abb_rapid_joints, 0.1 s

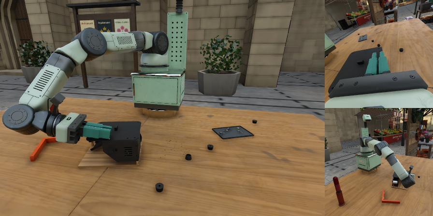R joints 27 87 16 49 39 101 43, 516 -37 118, -31 93 -21, 95 31 -4, 8. Camera 934 229 353, -92 -21 -32, -22 97 0
MoveAbsJ [26.6,86.7,15.9,49.4,38.9,101.0,42.6], vmax, fine, tool0;
g_MoveTo 8.2;

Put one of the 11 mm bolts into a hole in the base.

MoveAbsJ [26.6,86.5,16.0,49.9,39.0,100.6,42.4], vmax, fine, tool0;
g_MoveTo 0.0;
